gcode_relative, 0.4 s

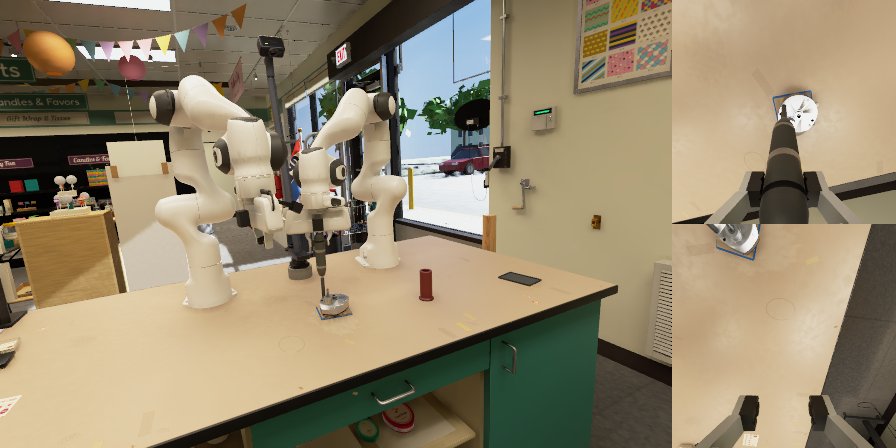R 521 -229 1050, 0 4 -100, 99 12 0, 42. L 348 -29 981, 0 0 -100, 34 94 0, 32. Camera 1318 -375 1227, -91 38 -18, 40 91 -7

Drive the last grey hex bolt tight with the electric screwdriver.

T2 G91 G1 X0.7 Y0.1 Z9.7 A0.0 B0.0 C0.0 S21.4
